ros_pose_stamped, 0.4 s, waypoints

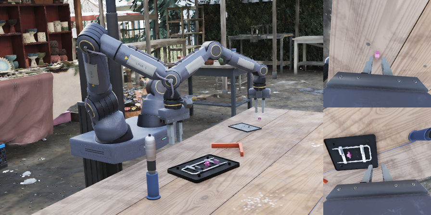R 433 -214 143, 2 0 -100, -25 -97 0, 26. L 368 699 52, 0 -1 -100, 96 28 0, 25. Base. Camera 1277 -1429 583, -58 79 -21, 81 58 -6
right_pose: {position: {x: 0.4327, y: -0.2140, z: 0.1435}, orientation: {x: -0.992, y: 0.127, z: -0.008, w: 0.000}}
right_gripper: {position: 0.0257}
left_pose: {position: {x: 0.3685, y: 0.6995, z: 0.0519}, orientation: {x: 0.601, y: 0.799, z: -0.003, w: 0.001}}
left_gripper: {position: 0.0247}
base: {forward: 0.0000, left: 0.0000, turn_left: 0.000}

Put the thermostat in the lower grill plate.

right_pose: {position: {x: 0.4327, y: -0.2139, z: 0.1435}, orientation: {x: -0.992, y: 0.127, z: -0.008, w: 0.001}}
left_pose: {position: {x: 0.3683, y: 0.7001, z: 0.0270}, orientation: {x: 0.597, y: 0.803, z: -0.003, w: 0.001}}
base: {forward: 0.0000, left: -0.0001, turn_left: 0.000}
